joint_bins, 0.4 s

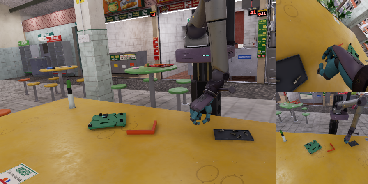R joints -34 69 5 111 74 -42 -6, 411 144 41, -3 -5 -100, 84 -54 0, 7, tips 18 31 107, 18 63 107, 6 44 74, -9 40 66, -21 40 59. Torso joints 818. Base. Camera 1306 466 421, -79 -58 -22, -57 81 -8

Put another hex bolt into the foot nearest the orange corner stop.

106 130 140 117 137 120 107 19 128 128 128 128 128 128 128 128 128 128 128 128 128 128 128 128 128 128 128
